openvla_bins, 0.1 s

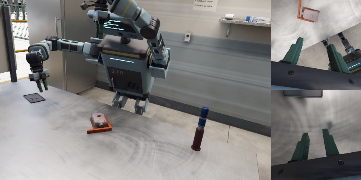R -595 -3 1284, 14 94 31, 47 -34 81, 29. L -185 -278 1014, -10 93 35, -37 -36 86, 53. Base. Camera 603, 10 -93 -35

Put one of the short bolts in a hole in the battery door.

115 127 134 132 145 143 61 128 128 128 128 128 128 122 128 128 128
